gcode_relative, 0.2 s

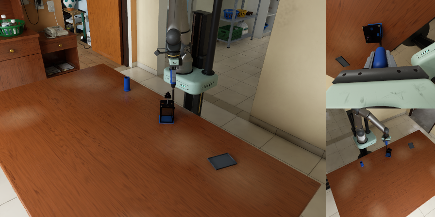R 358 232 235, 2 10 -99, -65 -75 -9, 31. Base. Camera 1304 1117 848, -60 -60 -53, -73 69 4

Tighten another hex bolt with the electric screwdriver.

G91 G1 X2.3 Y11.4 Z0.3 A-4.8 B0.0 C-0.5 S21.0
